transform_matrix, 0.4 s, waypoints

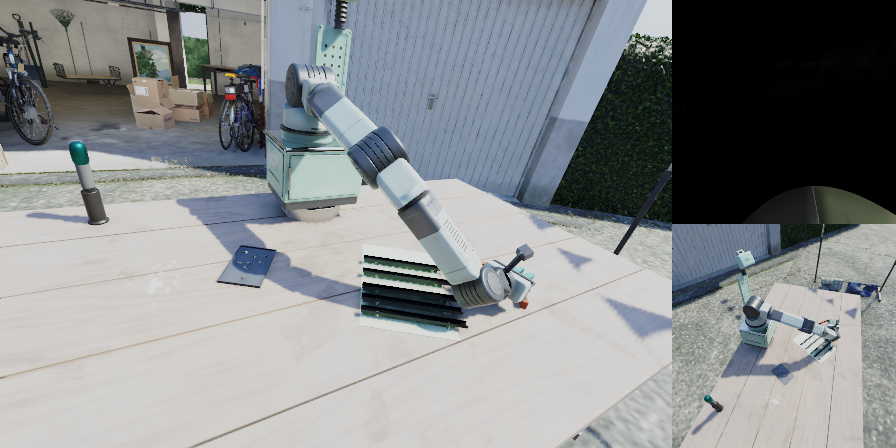R 545 340 43, -13 97 -19, -99 -13 0, 14. Camera 861 -373 451, -77 43 -47, 43 90 11
matrix: 0.024 -0.991 -0.131 0.545 -0.193 -0.133 0.972 0.340 -0.981 0.002 -0.194 0.043; gripper: 0.014

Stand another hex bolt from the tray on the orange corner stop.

matrix: 0.025 -0.991 -0.132 0.545 -0.193 -0.134 0.972 0.340 -0.981 0.001 -0.194 0.043; gripper: 0.016
